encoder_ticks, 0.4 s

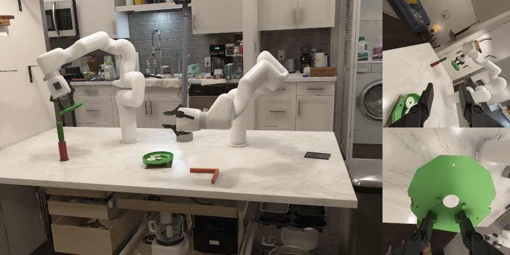R joints -21 -13 -27 119 10 90 100, 324 -551 283, -1 40 -92, -54 77 34, 47. L joints 118 -49 -108 121 58 55 -69, 541 100 250, -1 -100 0, -46 1 89, 47. Camera 2055 645 603, -93 -27 -24, -27 96 -5
1813,1903,1744,3405,2159,3074,3185,47,3391,1490,821,3426,2708,2678,1268,47

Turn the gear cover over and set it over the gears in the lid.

1855,1947,1777,3357,2299,3154,3254,39,3398,1487,823,3426,2711,2670,1265,47
